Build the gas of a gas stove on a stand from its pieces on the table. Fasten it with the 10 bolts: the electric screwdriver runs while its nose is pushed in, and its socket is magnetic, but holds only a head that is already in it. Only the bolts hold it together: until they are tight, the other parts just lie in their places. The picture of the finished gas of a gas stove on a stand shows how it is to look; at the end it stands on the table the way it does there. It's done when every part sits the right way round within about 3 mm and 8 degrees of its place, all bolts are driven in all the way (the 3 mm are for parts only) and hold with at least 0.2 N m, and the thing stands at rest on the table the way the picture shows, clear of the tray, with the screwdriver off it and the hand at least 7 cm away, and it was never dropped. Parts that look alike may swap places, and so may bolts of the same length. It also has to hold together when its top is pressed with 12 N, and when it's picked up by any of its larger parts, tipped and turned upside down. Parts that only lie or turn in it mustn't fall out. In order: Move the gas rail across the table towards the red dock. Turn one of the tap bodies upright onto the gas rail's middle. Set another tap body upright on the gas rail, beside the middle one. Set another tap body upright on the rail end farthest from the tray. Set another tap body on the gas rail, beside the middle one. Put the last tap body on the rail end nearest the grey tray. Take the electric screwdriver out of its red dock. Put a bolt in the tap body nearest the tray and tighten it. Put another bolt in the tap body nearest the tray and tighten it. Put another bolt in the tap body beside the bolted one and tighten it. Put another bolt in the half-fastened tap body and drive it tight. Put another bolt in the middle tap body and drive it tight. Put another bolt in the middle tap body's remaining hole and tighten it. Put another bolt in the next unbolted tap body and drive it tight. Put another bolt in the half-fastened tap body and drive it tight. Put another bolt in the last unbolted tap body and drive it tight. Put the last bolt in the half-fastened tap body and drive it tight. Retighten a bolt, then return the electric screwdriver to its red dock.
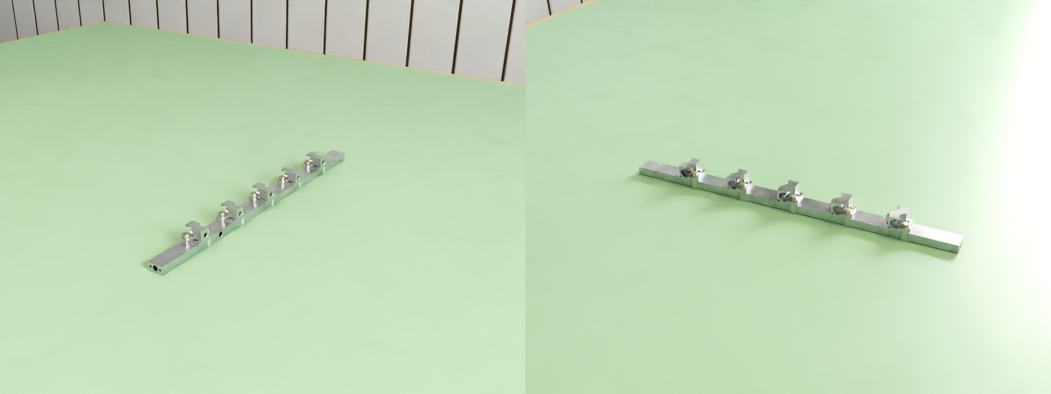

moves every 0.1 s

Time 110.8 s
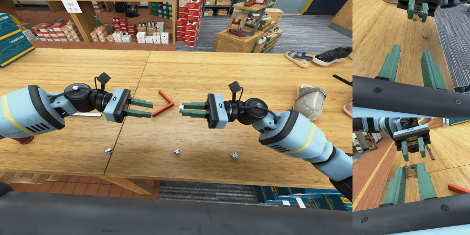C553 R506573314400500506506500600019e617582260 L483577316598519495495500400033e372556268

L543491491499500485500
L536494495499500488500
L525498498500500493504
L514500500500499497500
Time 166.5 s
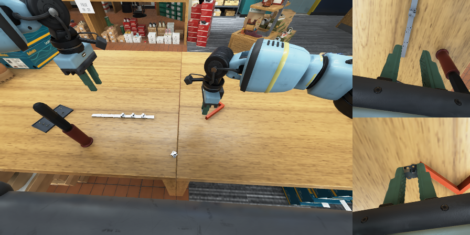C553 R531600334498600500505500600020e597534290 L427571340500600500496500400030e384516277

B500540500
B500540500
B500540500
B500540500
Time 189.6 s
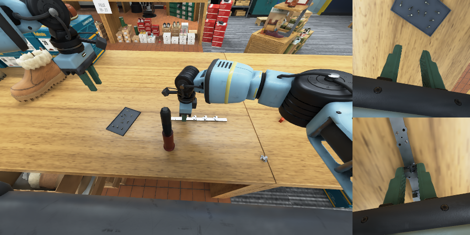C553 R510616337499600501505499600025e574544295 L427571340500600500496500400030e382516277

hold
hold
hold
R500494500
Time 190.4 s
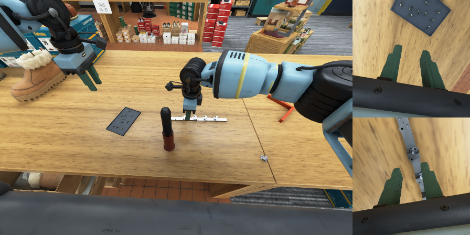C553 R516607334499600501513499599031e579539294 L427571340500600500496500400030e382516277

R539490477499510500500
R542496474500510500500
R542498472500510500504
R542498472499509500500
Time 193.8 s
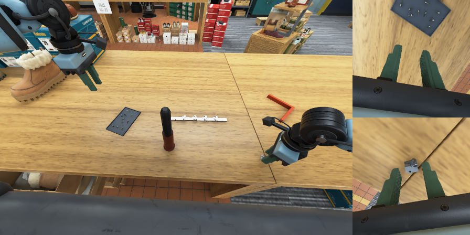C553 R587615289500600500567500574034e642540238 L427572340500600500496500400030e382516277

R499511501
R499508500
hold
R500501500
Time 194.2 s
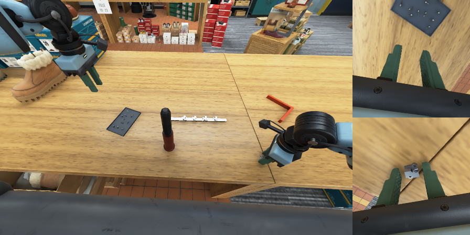C553 R587619289500600500567500574034e642541240 L427573340500600500496500400030e382516278

R500500500500500500466
hold
hold
hold
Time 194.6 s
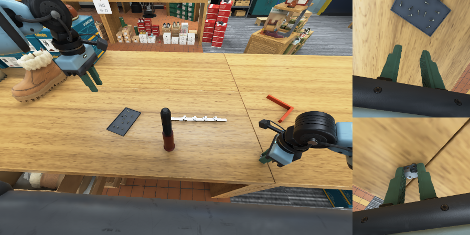C553 R587619289500600500567500574019e642541240 L427572340500600500496500400030e382516278

hold
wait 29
R500496500500501500500
R500487500500502500500
R495479503500509500500
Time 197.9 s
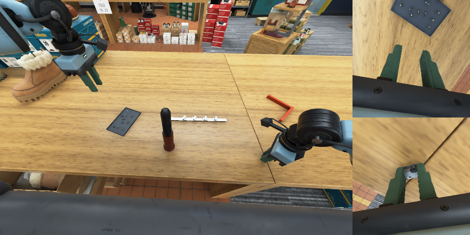C553 R586615289500600500570500572019e642541239 L427572340500600500496500400030e382516278

R486475507500520500500
R475479513500528500500
R465487519500531500500
R458494523499531500500e475493548
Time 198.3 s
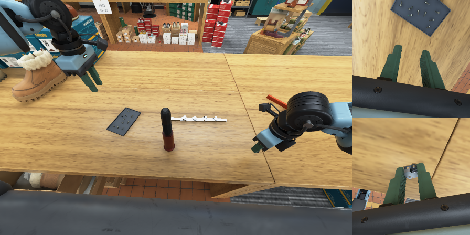C553 R574607296500600500593500537019e638539250 L427573340500600500496500400030e382516278

R456497525500532500500
R455498525500532500500
R454500525500532500500
R454499526501532500500e462499540
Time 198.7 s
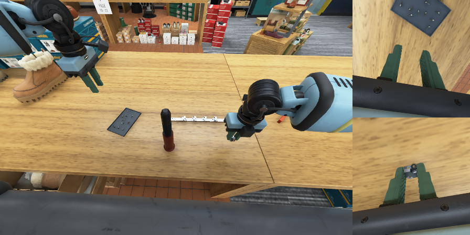C553 R554608307500600499599500490019e624539270 L427574341500600500496500400030e382516278

R453499524501532500500
R453497524501532500500
R454497525501532501500
R455498525500531501500e457500525
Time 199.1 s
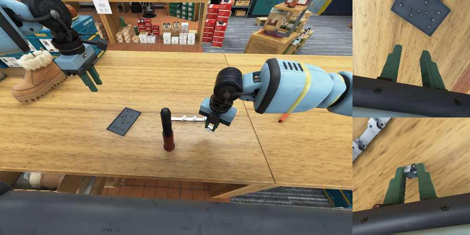C553 R534606318500600500583500444019e605538285 L427572340500600500496500400030e382516278

R456499525500531500500
R455499525501532500500
R454500526501532500500
R455501526501532500500
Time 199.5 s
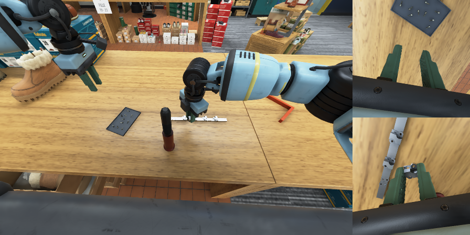C553 R516605327500600500553500415019e584538293 L427572340500600500496500400030e382516277

R457503524501532500500
R463507520501531500500
R472515515501530500500
R483520510501524501500
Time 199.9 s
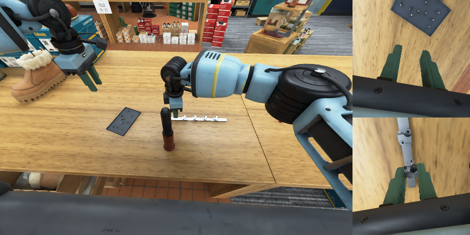C553 R499609337500600500504500400019e565542296 L427572340500600500496500400030e382516277

R493520505501514501500
R499514502501506500500
R500507500500502500500
hold
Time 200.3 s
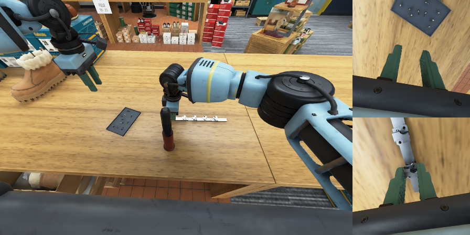C553 R498614337500600500495500400019e562545296 L427572340500600500496500400030e382516277

hold
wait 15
R502502500
R502503499
R502503500
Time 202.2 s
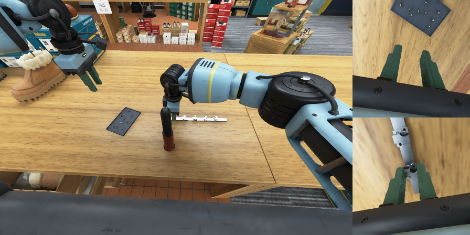C553 R498615337500600500495500400019e562546296 L427572340500600500496500400030e382516277

R501502500
R500502501
R500502501
R500502500
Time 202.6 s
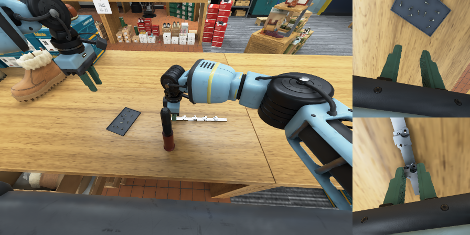C553 R499616338500600500495500400019e562546296 L427572340500600500496500400030e382516277

hold
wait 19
R500499500
R500498500
R500496500
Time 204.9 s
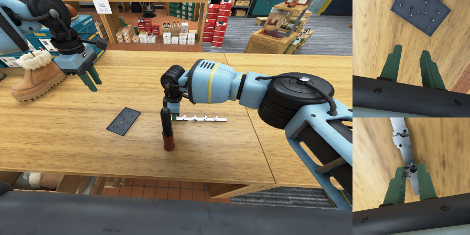C553 R499616337500600500495500400019e562546296 L427572340500600500496500400030e382516277

R499497500500499500500
hold
R500502500
R500503500
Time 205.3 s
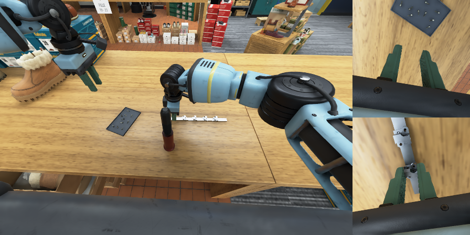C553 R499615337500600500495500400019e562546296 L427572340500600500496500400030e382516277

hold
R500501500
R500501500
R500501500
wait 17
R500499500
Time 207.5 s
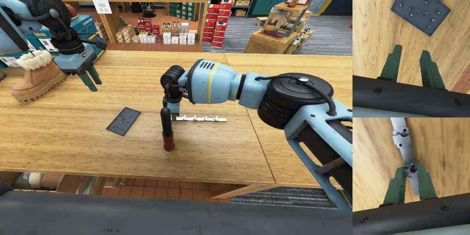C553 R499616337500600500496500400019e562546296 L427572340500600500496500400030e382516277

R500497500
R500496500
hold
hold
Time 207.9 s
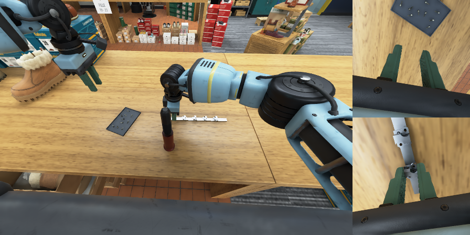C553 R499615337500600500496500400019e562546296 L427572340500600500496500400030e382516277

R499502501
R499503501
R500503500
hold
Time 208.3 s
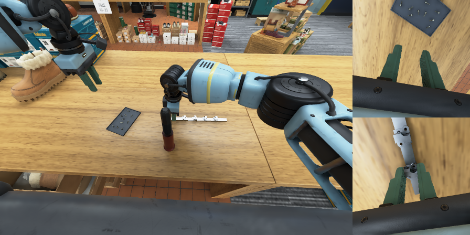C553 R498616338500600500496500400019e562546296 L427572340500600500496500400030e382516277

R500501500
R500501500
hold
hold
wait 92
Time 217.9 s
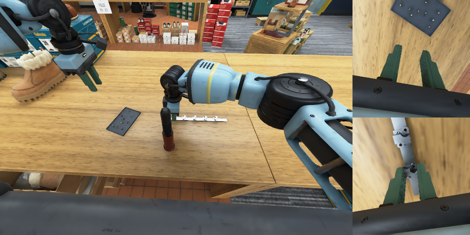C553 R498616338500600500496500400019e562546296 L427572340500600500496500400030e382516277

R500501500 L501503499500497500503
L504509497500492500500
R500502500500500500514 L508517495500485500492
R500501500500500500511 L511525493500476500500
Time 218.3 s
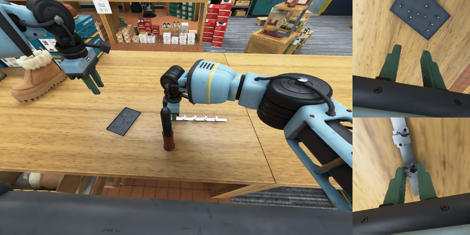C553 R498616338500600500496500400022e562547296 L429576339500600500509500400025e382517278

R500497500 L513530490500471500495e501504503
R500486500500499500500 L513531489500469500500
R500473500500495500500 L514531489500468500496
R501462500500487500500 L514531489500468500500
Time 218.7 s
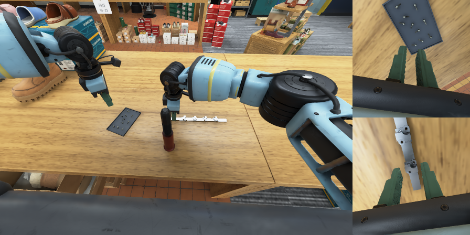C553 R498611338500600500499500400030e563544296 L434590335499600500552500415016e383520280

R501454500500482500504 L514530490500468500496
R500451500500480500500 L514532491500468500500e506507507
R500450501500479500505 L512533492500469499497
R500450501500479500500 L509532495501470500500
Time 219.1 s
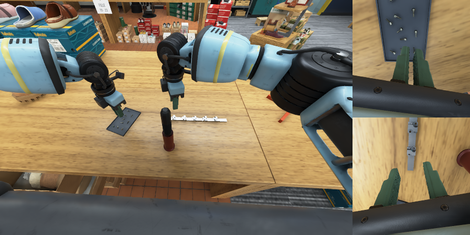C553 R499590338500600500528501404038e564533296 L440604331500600500586500448008e385524283

R499450499500479500500 L506529497501476500500
R499450497499479499500 L503522499500485500500
R498451492499478499505 L501514500500493500500
R497455484500475500500 L500506500
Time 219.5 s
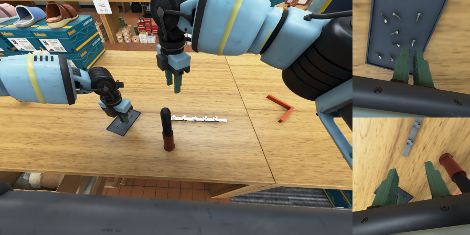C553 R498568336500600500558500418043e562522294 L442613330499600500596501472008e387528285

R495461474500474500503e505477494
R494470465500475500500
R493479457500476500500
R492487453499478500500
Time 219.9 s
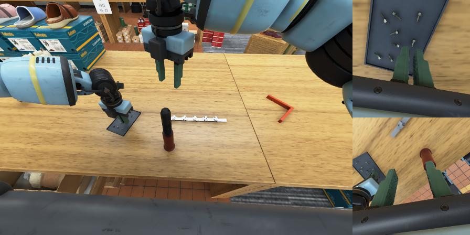C553 R495554321500600500585500447046e566514292 L442614330499600500596501471008e387528285

R493493454499479500504
R494501456499479500500 L500500500500499500500
R495507466500483500500
R497512484500490500500
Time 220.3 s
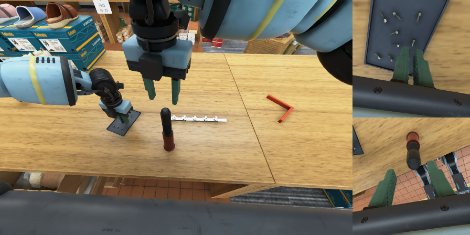C553 R493554303500600501597500474050e568514292 L442614330499600500596501472008e387528285

R499512497499496500500
hold
hold
hold
hold
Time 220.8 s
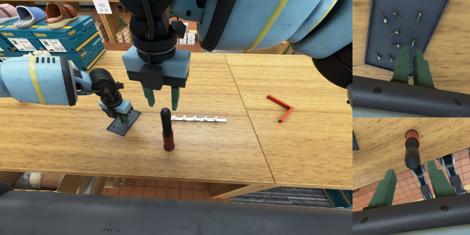C553 R493557302500600500598500478050e568515293 L442614330499600500596501472008e387528285

hold
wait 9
R500502500
R501510499
R502520499
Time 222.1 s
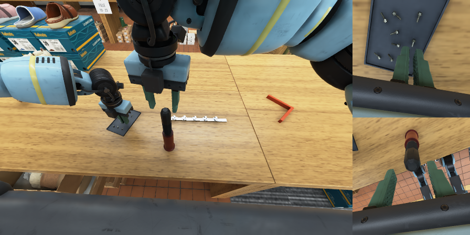C553 R493560302500600500597500478050e568516293 L442614330499600500596501472008e387528285

R502529501
R501534501
R501535500
R501532500
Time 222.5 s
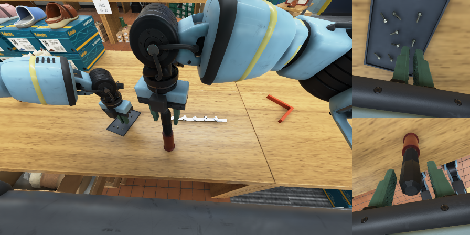C553 R493574302500600500597500478050e570524294 L442614330499600500596501472008e387528285

R501523500
R501515500
hold
hold
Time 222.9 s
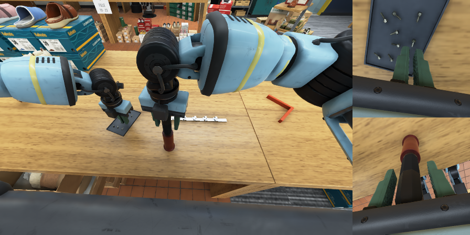C553 R494580302500600500597500478050e571528295 L442614330499600500596501472008e387528285

R500500501500500500460
R500500500500500500460
R500500500500500500460
R500500500500500500471
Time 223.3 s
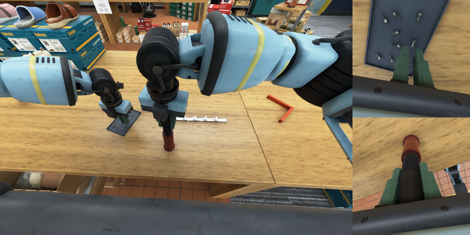C553 R493580302500600500597500478028e571528295 L442614330499600500596501472008e387528285

hold
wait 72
L500504501
L501510502
L501512502500501500500
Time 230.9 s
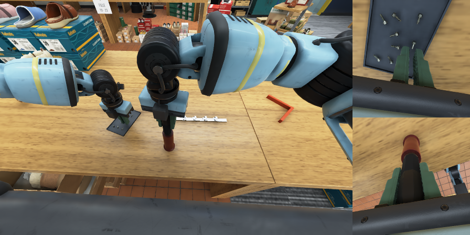C553 R493580302499600500597501478028e571528295 L442616330500600500596500472008e388529286

L501510501e503502502
L500506500
hold
hold
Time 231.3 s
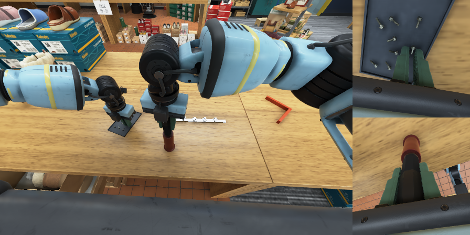C553 R493582303499600500597501478028e571529296 L442622331499600500596501471008e389533287

L500500499500500500492
hold
hold
hold
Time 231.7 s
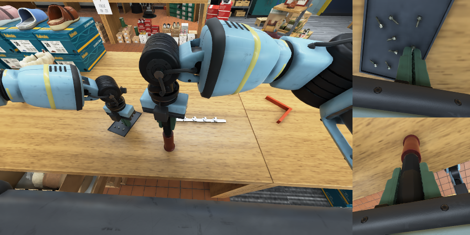C553 R493582303499600500597501478028e571529296 L442621331500600500596500471002e389532287

hold
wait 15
R500495500 L500496501500500499500
R500487500 L500488501500501498500
R500476500 L502478500502506493500
